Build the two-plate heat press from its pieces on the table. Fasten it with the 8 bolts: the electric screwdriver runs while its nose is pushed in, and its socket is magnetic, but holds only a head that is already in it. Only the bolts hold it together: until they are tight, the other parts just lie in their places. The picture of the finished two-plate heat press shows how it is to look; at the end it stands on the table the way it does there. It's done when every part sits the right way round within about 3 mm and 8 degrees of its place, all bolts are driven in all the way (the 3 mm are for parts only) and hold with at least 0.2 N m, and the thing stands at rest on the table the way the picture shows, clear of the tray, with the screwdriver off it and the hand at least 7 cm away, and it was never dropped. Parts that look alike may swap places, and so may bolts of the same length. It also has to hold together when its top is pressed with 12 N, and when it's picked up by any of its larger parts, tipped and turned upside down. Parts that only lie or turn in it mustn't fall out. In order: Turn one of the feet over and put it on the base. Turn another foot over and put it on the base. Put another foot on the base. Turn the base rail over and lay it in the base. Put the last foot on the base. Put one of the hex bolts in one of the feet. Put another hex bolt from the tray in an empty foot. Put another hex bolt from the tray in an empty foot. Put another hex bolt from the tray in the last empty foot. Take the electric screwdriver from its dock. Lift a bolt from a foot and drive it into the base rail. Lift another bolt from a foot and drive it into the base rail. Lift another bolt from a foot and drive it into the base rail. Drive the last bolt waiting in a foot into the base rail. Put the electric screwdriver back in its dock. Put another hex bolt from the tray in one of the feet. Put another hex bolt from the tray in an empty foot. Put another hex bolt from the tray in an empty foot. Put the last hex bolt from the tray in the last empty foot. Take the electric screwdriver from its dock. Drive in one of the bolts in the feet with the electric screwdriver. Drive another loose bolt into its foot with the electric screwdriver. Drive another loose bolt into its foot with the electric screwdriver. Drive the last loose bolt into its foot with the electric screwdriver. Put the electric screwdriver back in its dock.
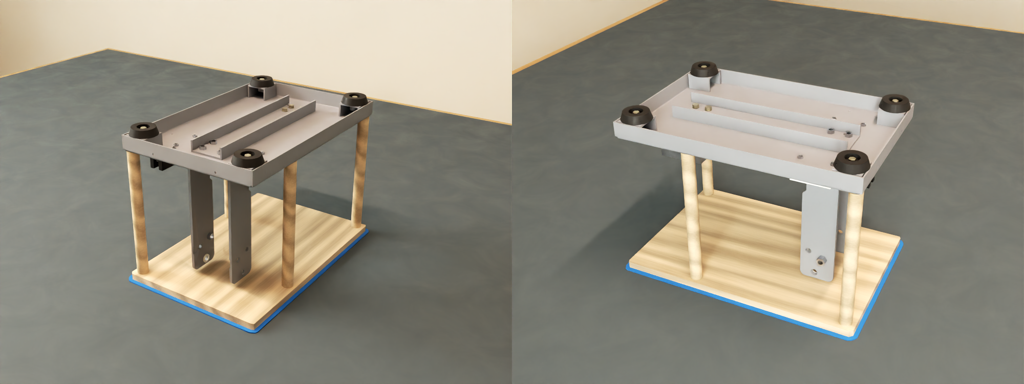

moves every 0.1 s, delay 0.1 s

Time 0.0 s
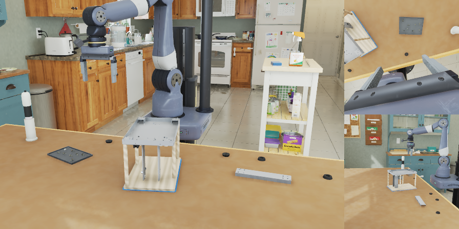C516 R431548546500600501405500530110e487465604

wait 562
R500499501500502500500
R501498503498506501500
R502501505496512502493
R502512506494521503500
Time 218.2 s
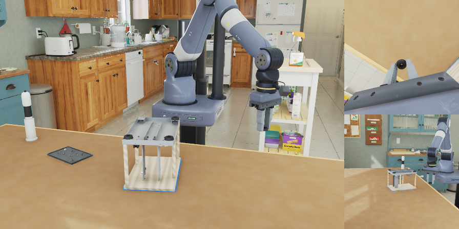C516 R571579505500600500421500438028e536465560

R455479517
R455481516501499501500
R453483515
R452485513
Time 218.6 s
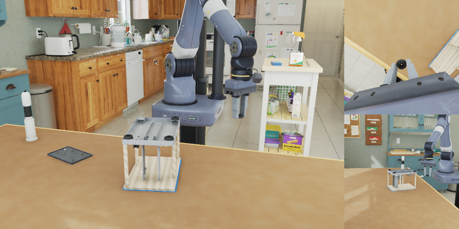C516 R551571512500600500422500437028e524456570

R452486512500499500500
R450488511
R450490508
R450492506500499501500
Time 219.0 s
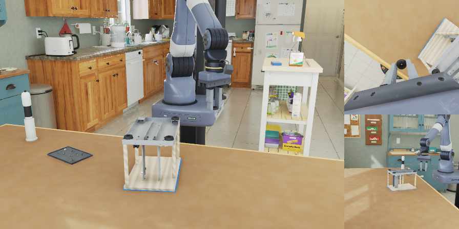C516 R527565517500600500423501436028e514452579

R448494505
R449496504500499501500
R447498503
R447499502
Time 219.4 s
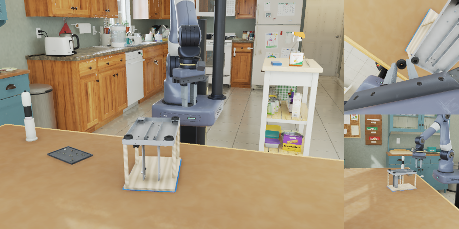C516 R508564518500600500424500435028e507450583

R448500501500499501500
R447501501
R450501500
R454501500
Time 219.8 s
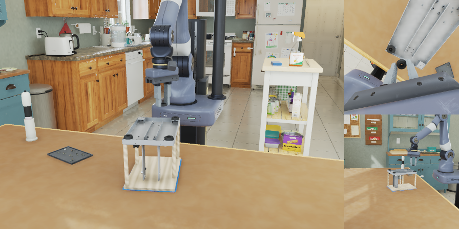C516 R486564519500600500424501435028e501451582

R461503500
R473505500
R482505500
R490504500500499500500
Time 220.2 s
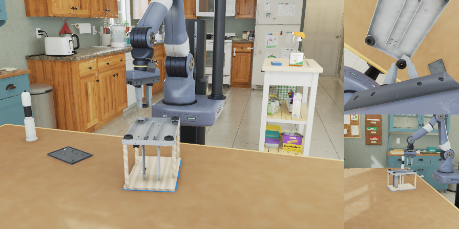C516 R473566519500600500424500435028e497452579

R495502500
hold
hold
hold
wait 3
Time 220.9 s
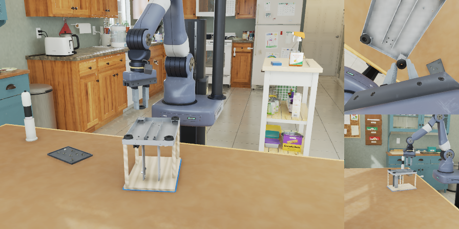C516 R472567519500600500425500434028e496452578

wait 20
R500503500
R500509500
R499514500
R499515501500501500500
R500512501
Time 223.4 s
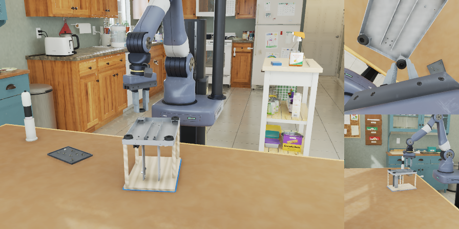C516 R472571519500600501425501434028e495454574

R500508501
R500505500
R499503500
R500502500
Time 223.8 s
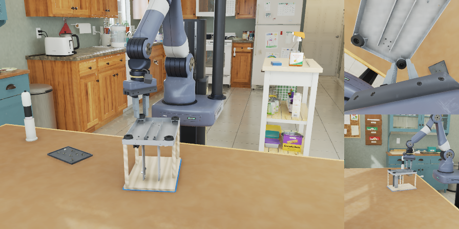C516 R472575519500600501424501435028e494455572

R501501501
hold
R499500502
hold
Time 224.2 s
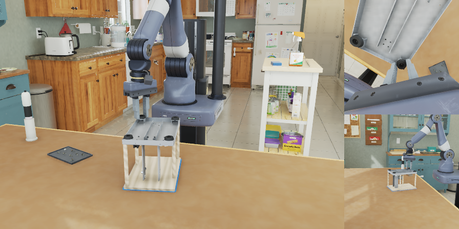C516 R472575519500600500424500435028e494455572

R499500500
hold
hold
R500501500
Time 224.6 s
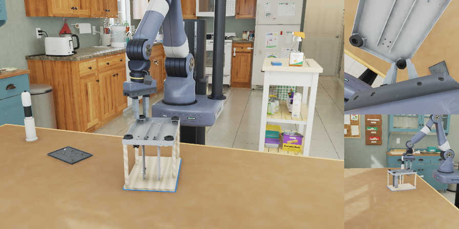C516 R472575519500600500424500435028e494455572

R500502500
hold
R500502501
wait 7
R500502501500501500500
R500502501500502500500
R499502501500502500500
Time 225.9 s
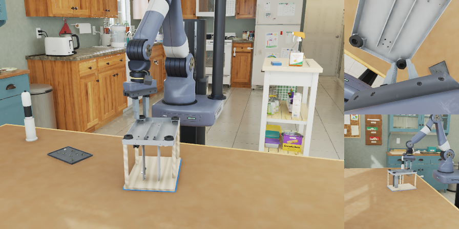C516 R472575519500600500424500436028e494455572

R499501501500502500500
R499501501501502500500
hold
R500501501500500500500
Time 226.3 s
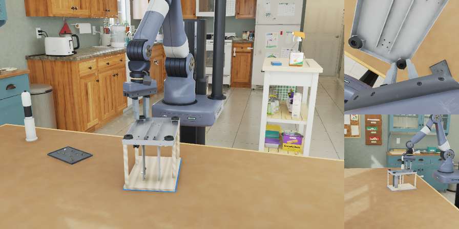C516 R472576519500600501422501437028e493455572

hold
hold
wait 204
R500501501500499500515
R500501501500499500509
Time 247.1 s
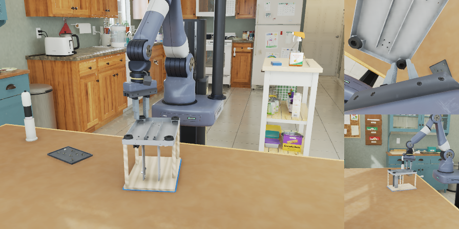C516 R472576519500600500422500437028e494455572

R500501501
hold
R500494501
R500483502501500500500
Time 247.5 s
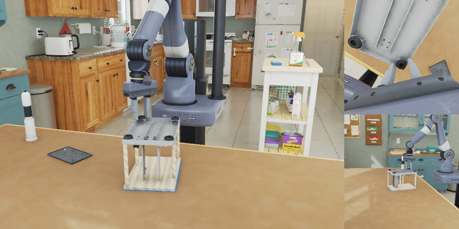C516 R472575519500600500423500437037e494455573

R492478509501499501500
R478483521502496502500
R467492531503495502503
R462499534504494503500
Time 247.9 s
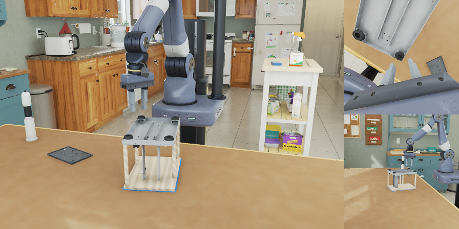C516 R466568525498600503425500434037e494452580

R459505532504494504495
R456513527504493504500
R455519519504493505492
R454523512504493505500
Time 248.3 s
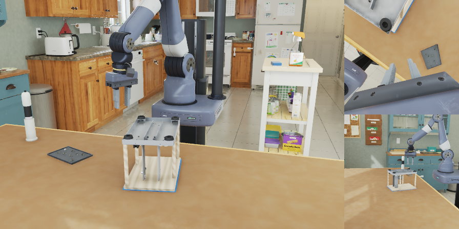C516 R448572537493599508432501427031e486454579

R455526506504493505500
R455530503504492506500
R456532501504492506496
R458531499503493505500
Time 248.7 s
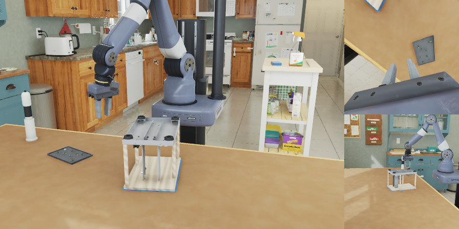C516 R429583540485598512440501420028e473462570

R458532498503493505500
R459533497503494505500
R462532497502494505500
R467529497501495504500
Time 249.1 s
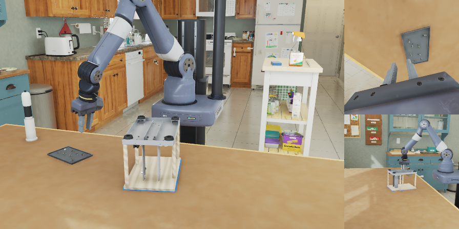C516 R411597539478596515447501415028e459474563

R475525498501496503500
R484520498501498503500
R492514499
R497506499
